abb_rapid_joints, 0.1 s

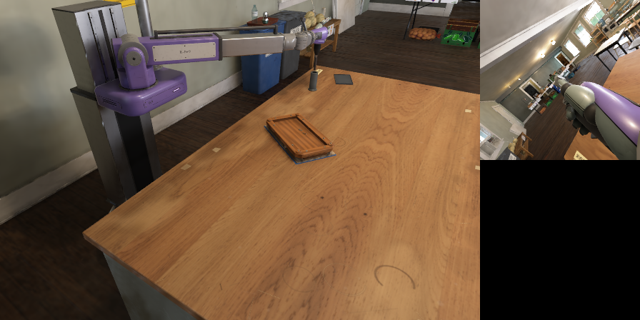R joints -54 87 271 93 -29 -9, 487 837 305, -50 87 -6, 86 50 5, 0, tips 66 95 79, 22 32 66, 5 32 71, -11 30 72, -28 42 76. Torso joints 595. Base. Camera 1121 -805 698, -47 67 -58, 83 56 -2
MoveAbsJ [-53.9,87.2,271.0,93.5,-29.4,-9.1], vmax, fine, tool0;
g_MoveTo 0.0;
Set_thumb [65.6,94.8,79.3];
Set_index [22.2,31.8,66.2];
Set_middle [4.9,31.8,71.4];
Set_ring [-10.6,30.1,72.2];
Set_little [-28.3,42.4,75.8];
Set_torso [595.0];
Set_base [0.0,0.0,0.0];

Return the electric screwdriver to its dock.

MoveAbsJ [-53.9,86.6,271.6,93.9,-29.4,-9.9], vmax, fine, tool0;
Set_thumb [64.5,95.4,79.3];
Set_index [22.1,32.4,61.9];
Set_middle [4.9,33.0,66.2];
Set_ring [-10.7,30.3,67.2];
Set_little [-28.3,42.1,74.4];
Set_base [0.0,0.1,0.0];
